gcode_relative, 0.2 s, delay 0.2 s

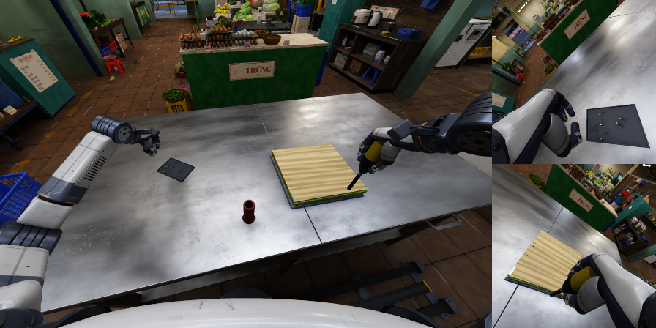R 430 -332 270, 0 0 -100, 100 1 0, 27, tips 16 24 124, 24 66 126, 6 66 125, -10 43 56, -22 42 51. L 632 376 119, 3 0 -100, -100 -4 -3, 3, tips 18 -34 106, 18 -60 108, 7 -43 74, -10 -40 66, -21 -39 59. Base. Head 0 48. Camera 129 0 597, 67 0 -74, 0 -100 0

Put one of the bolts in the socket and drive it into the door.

T1 G91 G1 X0.0 Y0.0 Z0.0 A0.0 B0.0 C0.0 S11.7
T2 G91 G1 X-4.9 Y-2.1 Z-2.1 A-0.1 B-0.2 C8.0 S3.2
